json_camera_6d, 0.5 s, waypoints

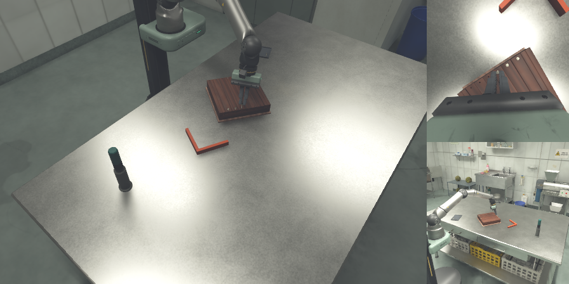R 120 -166 1288, -9 84 53, -97 -20 14, 6. Base. Camera 933, 0 -66 -75
{"arm": {"position": [0.120, -0.166, 1.288], "rotation": [-0.226, 0.499, -0.837, -0.970, -0.199, 0.143], "gripper": 0.006}, "base": [0.000, 0.000, 0.000]}

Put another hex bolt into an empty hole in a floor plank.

{"arm": {"position": [0.120, -0.164, 1.290], "rotation": [-0.226, 0.499, -0.837, -0.969, -0.199, 0.144], "gripper": 0.004}, "base": [0.000, 0.000, 0.000]}
